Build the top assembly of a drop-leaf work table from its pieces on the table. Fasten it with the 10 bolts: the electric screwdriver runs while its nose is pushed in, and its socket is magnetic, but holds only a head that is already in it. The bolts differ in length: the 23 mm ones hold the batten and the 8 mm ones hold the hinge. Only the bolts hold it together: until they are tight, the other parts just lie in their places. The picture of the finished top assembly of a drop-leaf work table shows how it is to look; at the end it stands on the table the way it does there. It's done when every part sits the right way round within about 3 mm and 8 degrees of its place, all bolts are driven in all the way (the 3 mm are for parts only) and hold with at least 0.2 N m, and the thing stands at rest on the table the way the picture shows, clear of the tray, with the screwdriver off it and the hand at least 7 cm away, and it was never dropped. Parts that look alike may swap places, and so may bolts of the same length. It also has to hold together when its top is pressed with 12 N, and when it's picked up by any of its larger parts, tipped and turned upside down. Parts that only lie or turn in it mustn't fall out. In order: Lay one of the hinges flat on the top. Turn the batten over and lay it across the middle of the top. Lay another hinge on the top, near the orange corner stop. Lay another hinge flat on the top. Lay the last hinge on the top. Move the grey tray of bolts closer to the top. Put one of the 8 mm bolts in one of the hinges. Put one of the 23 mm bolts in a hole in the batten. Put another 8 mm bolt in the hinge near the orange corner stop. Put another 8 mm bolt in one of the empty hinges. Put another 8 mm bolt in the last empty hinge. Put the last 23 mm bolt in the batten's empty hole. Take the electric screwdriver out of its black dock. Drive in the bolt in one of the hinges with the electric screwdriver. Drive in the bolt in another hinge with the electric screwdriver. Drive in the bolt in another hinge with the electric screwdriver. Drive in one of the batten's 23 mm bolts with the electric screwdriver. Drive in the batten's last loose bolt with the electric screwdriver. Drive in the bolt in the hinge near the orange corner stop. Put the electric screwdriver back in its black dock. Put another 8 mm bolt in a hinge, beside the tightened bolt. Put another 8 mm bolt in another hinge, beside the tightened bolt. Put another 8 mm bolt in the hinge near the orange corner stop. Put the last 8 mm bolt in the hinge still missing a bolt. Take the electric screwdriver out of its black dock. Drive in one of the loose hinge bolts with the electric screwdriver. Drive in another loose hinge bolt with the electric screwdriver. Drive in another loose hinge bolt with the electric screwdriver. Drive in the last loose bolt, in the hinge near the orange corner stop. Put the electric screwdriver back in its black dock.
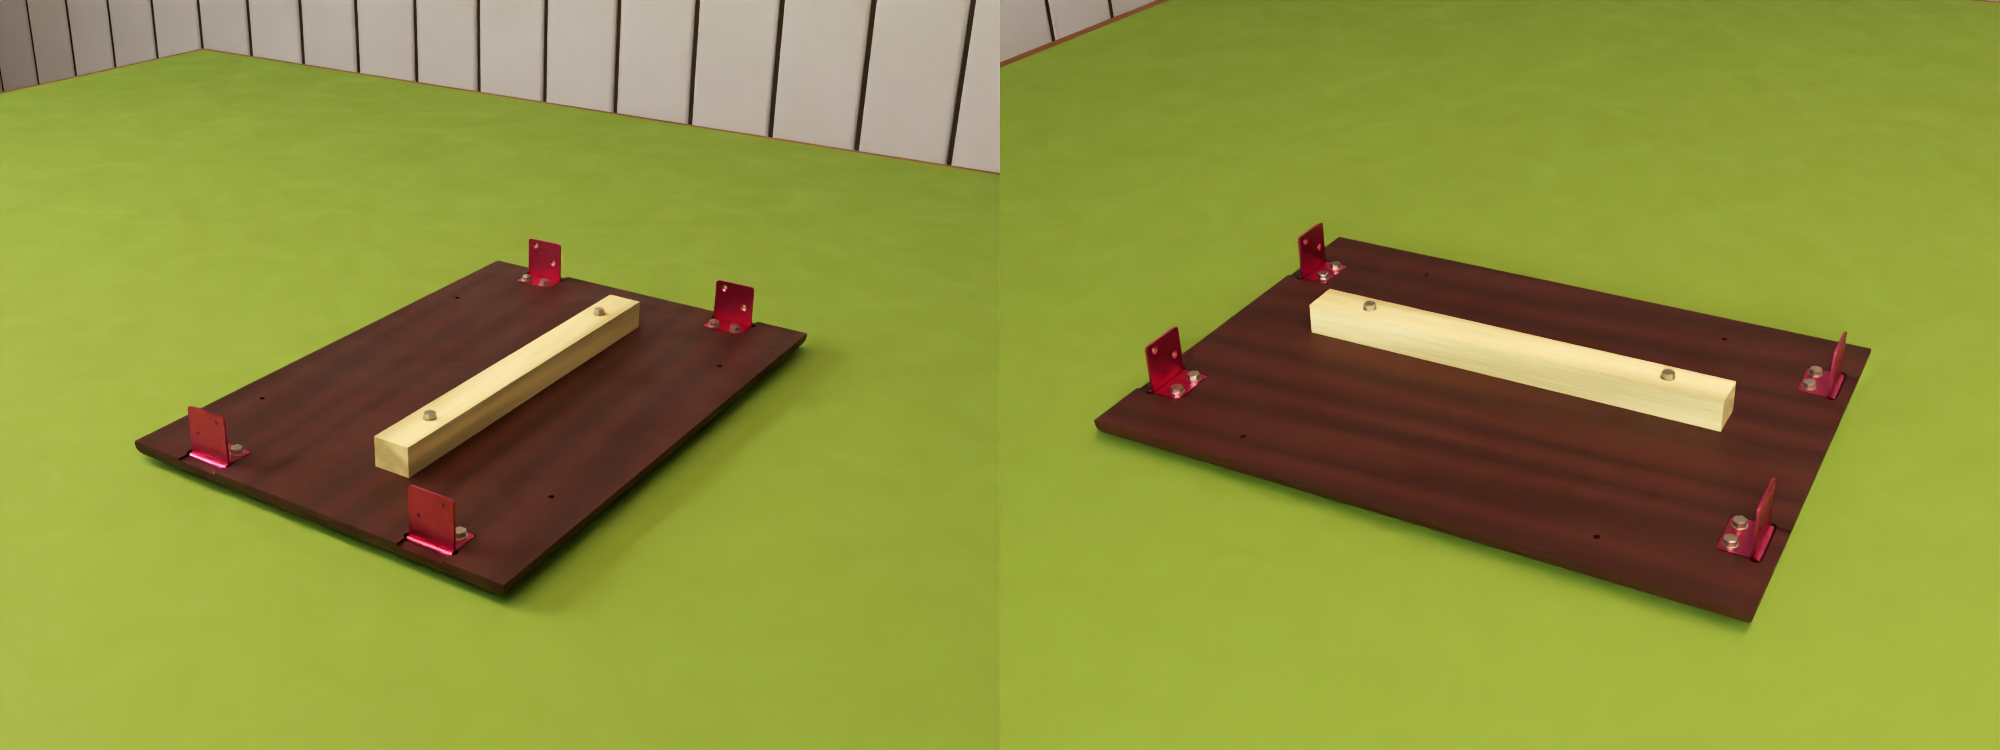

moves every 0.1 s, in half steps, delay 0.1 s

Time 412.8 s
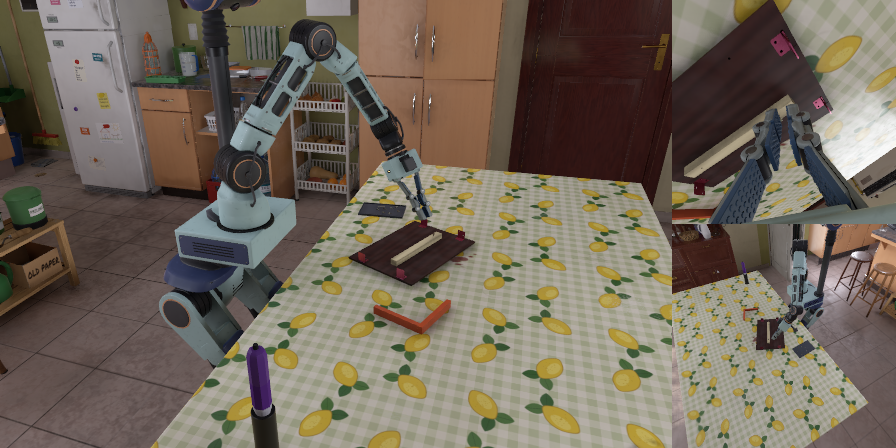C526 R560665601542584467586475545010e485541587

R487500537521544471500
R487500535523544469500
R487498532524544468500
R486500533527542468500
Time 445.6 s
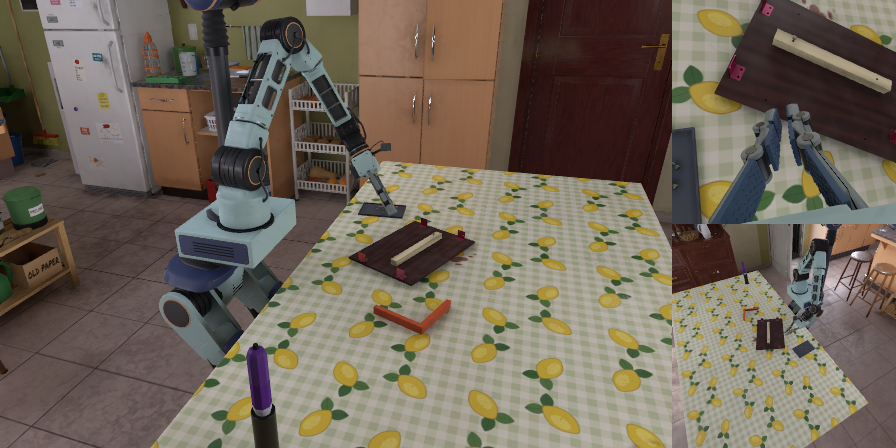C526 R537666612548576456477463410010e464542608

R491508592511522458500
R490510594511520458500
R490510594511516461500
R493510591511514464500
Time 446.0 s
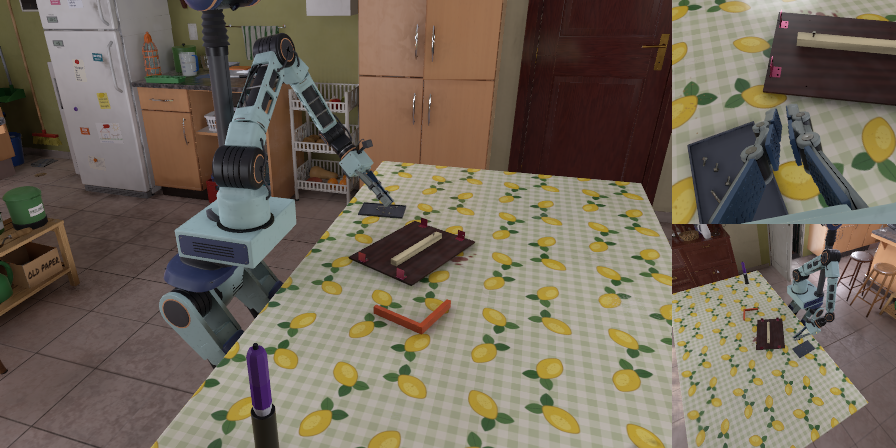C526 R535667632561562452452480414010e455555625

R494514584510510468500
R493522567507506477500
R496524543505502488500
R499522518503500494500
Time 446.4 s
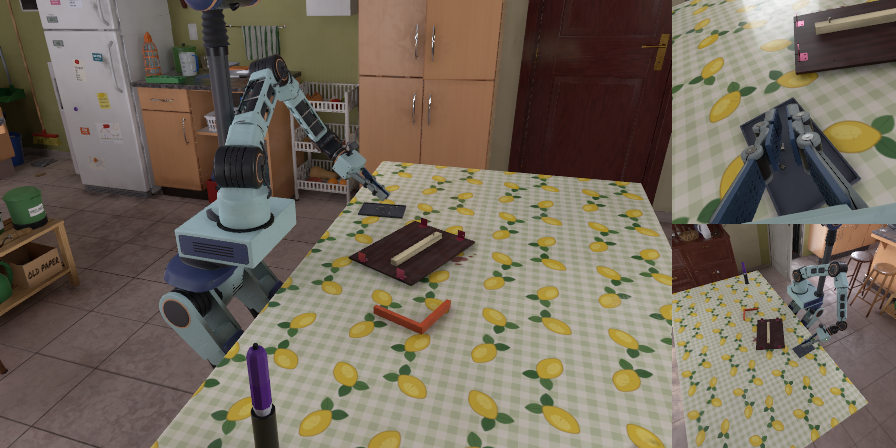C526 R534670649570550449442498418010e449571637

R500514503
R500506500
hold
hold
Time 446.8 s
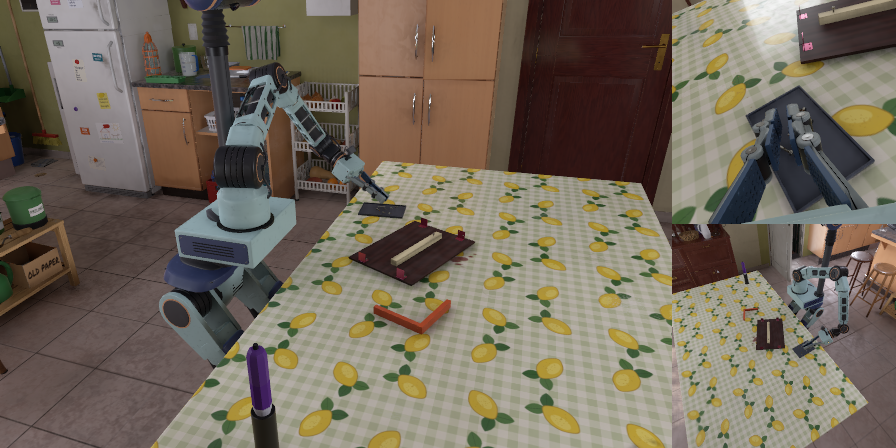C526 R534674652571549449442500419010e449575639

R500500500
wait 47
R500506500
R500512500
R500514500
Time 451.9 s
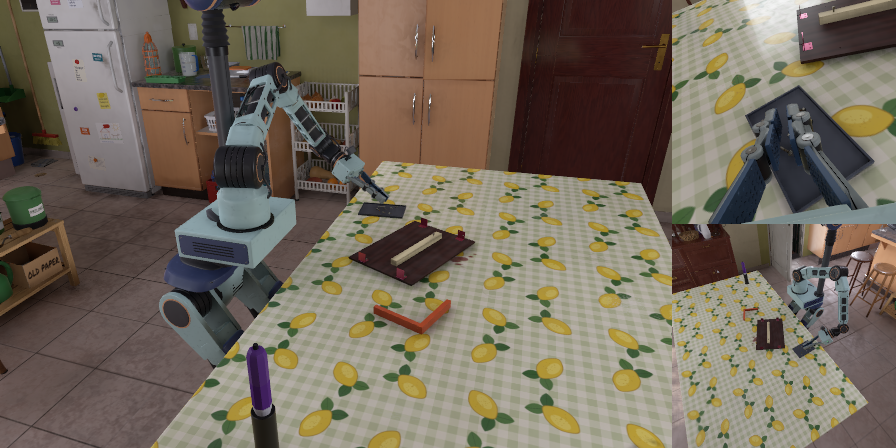C526 R534674652571549450442500418010e449575639

R500514500
R500514500
R499514501
R499514501
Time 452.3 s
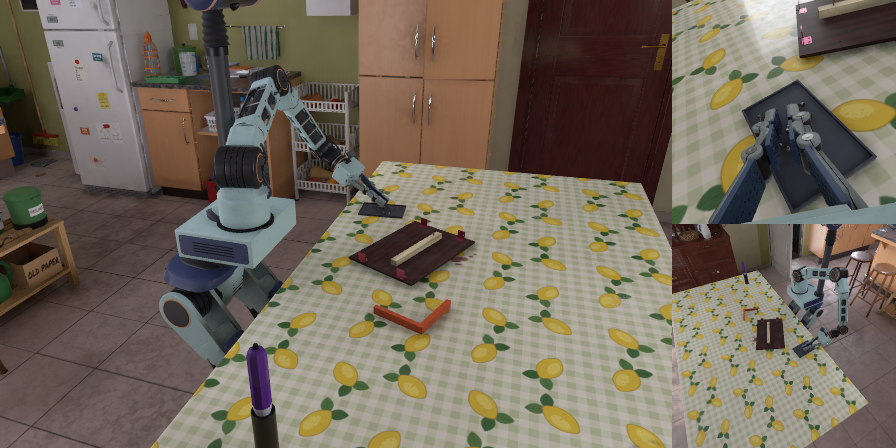C526 R534677652571549450442500418010e449577640

R500514500
hold
R500502500
hold
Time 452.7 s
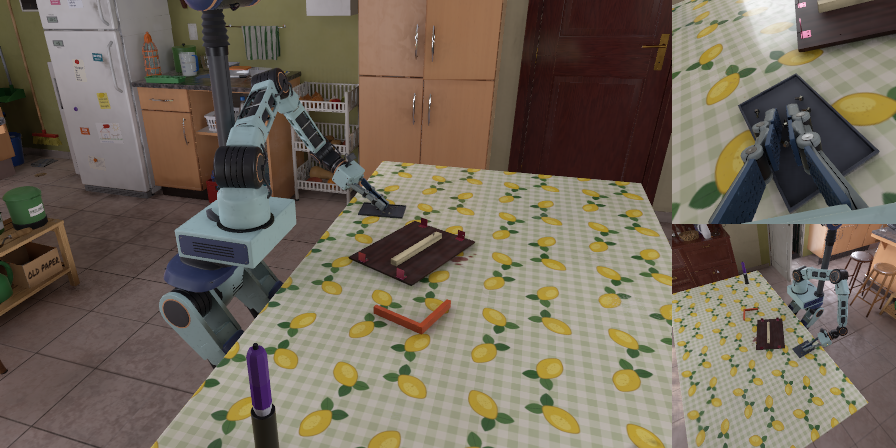C526 R534680652571549450442500418010e449579641

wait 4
R500500500500500500490
hold
hold
hold
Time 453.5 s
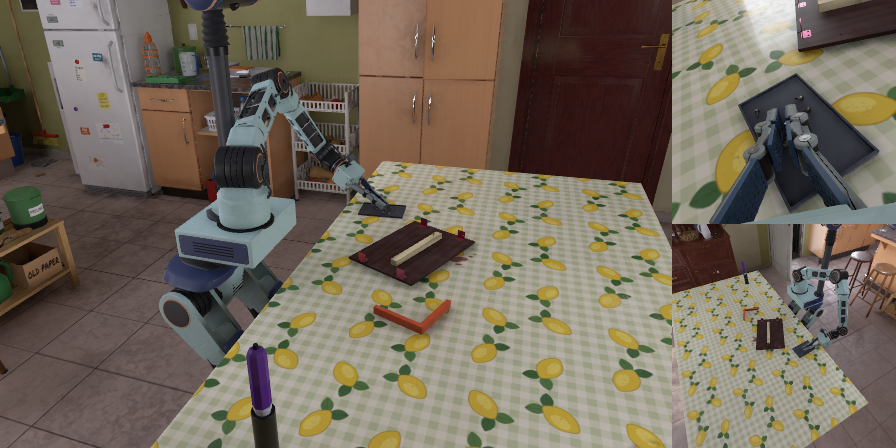C526 R534680652571549450442500418006e449579641

hold
hold
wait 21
R500494500
R500482500
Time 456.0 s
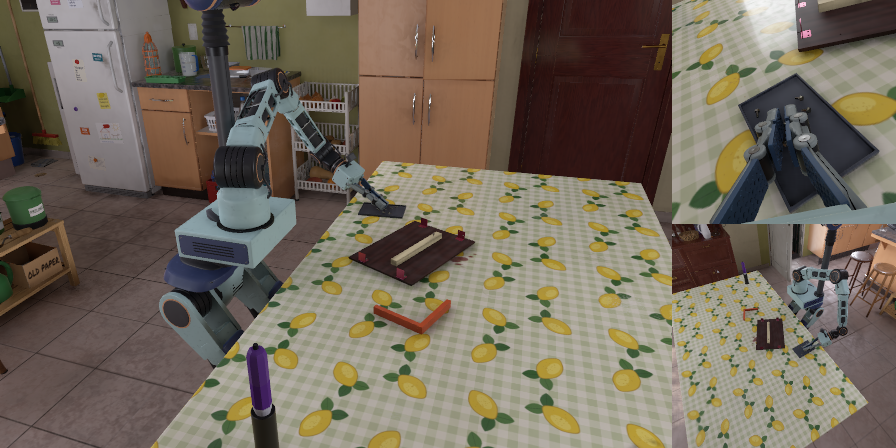C526 R534680652571549450442500418005e449579641

R505468491508504500500
R515456478518508501500
R528452461530514500500
R539458446541518500500
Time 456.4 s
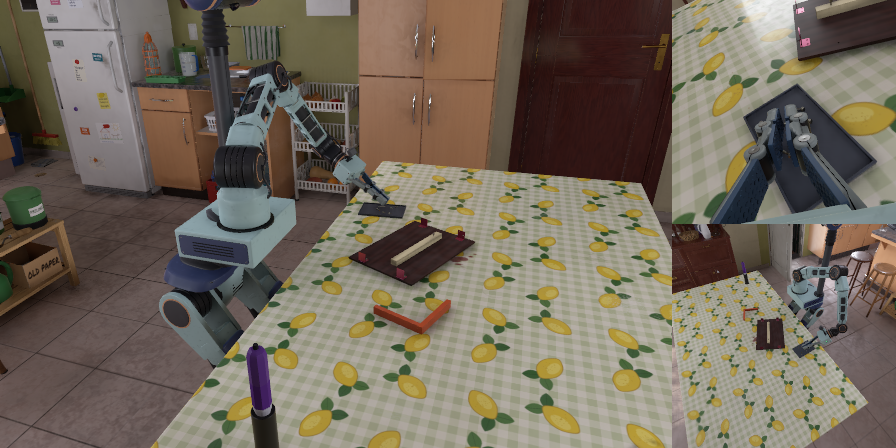C526 R535673650570552451440506420005e449572638

R543468439545522501500
R542474436547526502500
R543480439548530504500
R543484439548532504500
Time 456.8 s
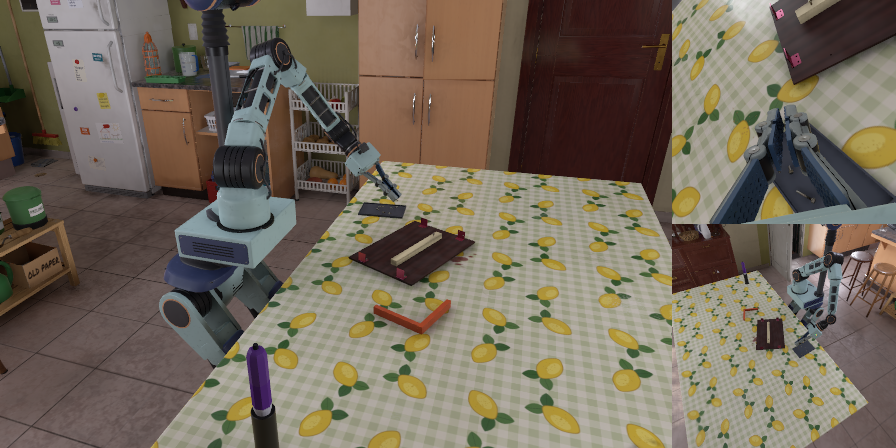C526 R544666637563567460428530437005e454555626

R541488440547532505500
R541492440547534508500
R543494441546536509500
R543496441544538511500
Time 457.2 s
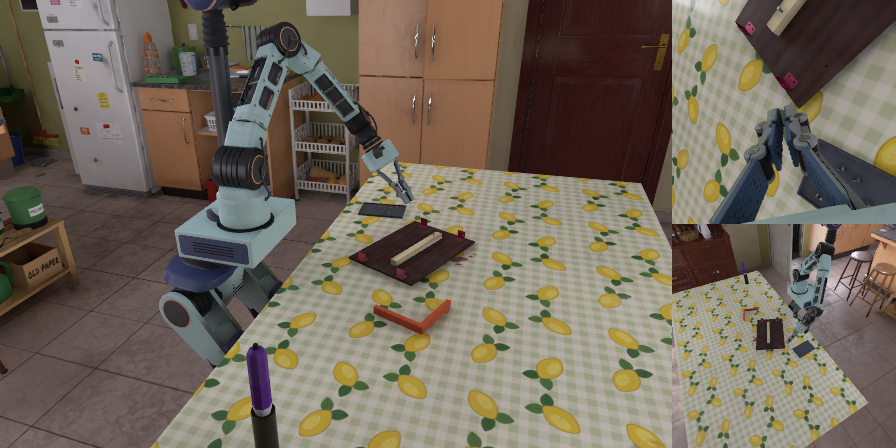C526 R552664624552581473415544470005e462544612

R541498443540538512500
R543498441539540514500
R544500443539540517500
R544504440536540517500
